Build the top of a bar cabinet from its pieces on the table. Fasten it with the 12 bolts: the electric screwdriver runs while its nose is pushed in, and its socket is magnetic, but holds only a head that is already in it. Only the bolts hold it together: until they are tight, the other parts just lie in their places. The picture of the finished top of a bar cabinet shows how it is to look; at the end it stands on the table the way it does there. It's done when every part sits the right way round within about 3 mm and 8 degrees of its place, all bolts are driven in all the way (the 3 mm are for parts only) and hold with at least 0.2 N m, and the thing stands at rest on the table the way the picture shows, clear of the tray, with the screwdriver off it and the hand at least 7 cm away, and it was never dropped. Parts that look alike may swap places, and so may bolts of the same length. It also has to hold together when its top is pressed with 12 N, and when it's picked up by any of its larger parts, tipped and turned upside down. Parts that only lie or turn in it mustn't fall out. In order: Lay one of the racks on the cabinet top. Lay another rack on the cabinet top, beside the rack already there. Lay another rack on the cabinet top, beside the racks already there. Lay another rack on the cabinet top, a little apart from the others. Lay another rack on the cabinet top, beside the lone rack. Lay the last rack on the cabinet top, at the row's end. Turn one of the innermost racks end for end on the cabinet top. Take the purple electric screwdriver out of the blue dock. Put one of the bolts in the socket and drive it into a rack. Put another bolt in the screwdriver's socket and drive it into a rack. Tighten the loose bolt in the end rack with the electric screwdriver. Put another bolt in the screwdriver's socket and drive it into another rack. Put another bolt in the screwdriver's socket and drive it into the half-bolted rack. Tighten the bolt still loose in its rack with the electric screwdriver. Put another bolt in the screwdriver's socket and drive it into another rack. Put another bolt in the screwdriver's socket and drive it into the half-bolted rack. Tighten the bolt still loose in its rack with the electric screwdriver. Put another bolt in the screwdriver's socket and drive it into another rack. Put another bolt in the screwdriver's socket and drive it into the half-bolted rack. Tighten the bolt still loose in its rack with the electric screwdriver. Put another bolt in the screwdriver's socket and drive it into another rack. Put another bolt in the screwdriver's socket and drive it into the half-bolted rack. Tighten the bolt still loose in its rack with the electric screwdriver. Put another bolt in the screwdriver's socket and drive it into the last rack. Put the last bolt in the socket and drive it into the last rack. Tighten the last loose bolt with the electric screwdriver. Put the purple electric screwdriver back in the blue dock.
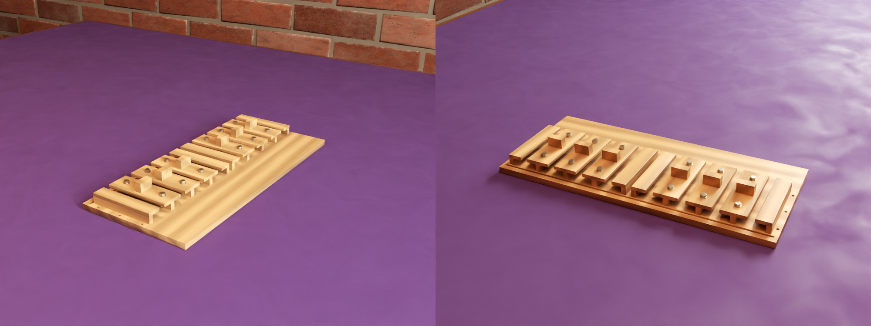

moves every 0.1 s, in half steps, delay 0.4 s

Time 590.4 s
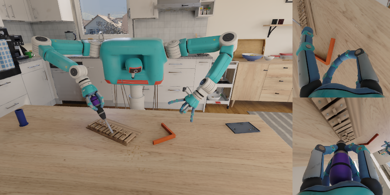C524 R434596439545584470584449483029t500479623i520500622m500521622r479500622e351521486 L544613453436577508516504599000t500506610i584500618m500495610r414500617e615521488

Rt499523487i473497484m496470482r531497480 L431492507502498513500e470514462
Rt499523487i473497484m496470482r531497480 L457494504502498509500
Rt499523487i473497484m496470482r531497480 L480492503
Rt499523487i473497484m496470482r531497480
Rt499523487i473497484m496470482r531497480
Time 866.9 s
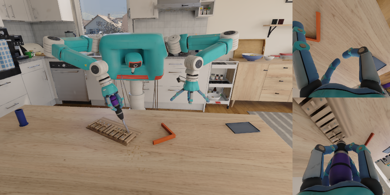C524 R459594434536592487589462477029t500479623i521500622m500521622r479500622e376521468 L556594445500600500513500599012t500513611i596500609m500487611r404500608e614518483

Rt499519490i478509488m492468479r531508480
Rt499519490i478509489m492468479r531508481
Rt499519490i478509489m492468479r531508481
Rt499519490i478509488m492468479r531508480
Rt499519490i478509488m492468479r532508480
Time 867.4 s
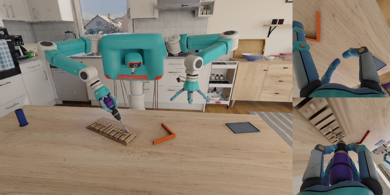C524 R453597436551584482582446480029t500479623i521500622m500521622r479500622e364527475 L556594445500600500513500599012t500513611i596500609m500487611r404500608e614518483

Rt499519490i478509488m492468479r531508480
Rt499519490i478509489m492468479r531508481
Rt499519490i478509488m492468479r531508481
Rt499519490i478509488m492468479r531508480
Rt499519490i478509488m492468479r531508480
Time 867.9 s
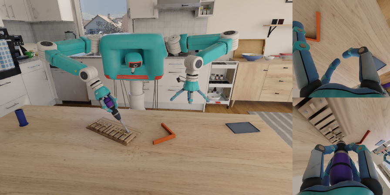C524 R453597436551584482582446480029t500479623i521500622m500521622r479500622e365527475 L556594445500600500513500599012t500513611i596500609m500487611r404500608e614518483

Rt499519490i478509488m492468479r531508481
R499494502t499519490i478509488m492468479r531508481
R497488503t499519490i478509488m492468479r531508481
R491480503t499520490i478509488m492467479r531508480
R489472501499500502500t499520490i478509488m492467479r532508480
